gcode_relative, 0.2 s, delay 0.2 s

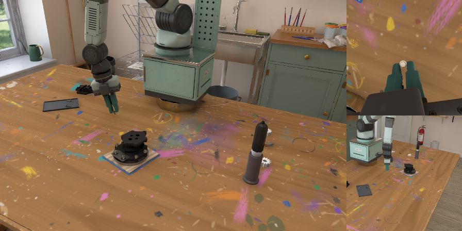R 301 -134 70, -8 21 -97, 47 -85 -22, 11. Camera 1057 463 545, -80 -37 -47, -43 90 3

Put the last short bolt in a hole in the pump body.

G91 G1 X26.6 Y28.2 Z2.7 A1.5 B-6.5 C4.8 S0.0
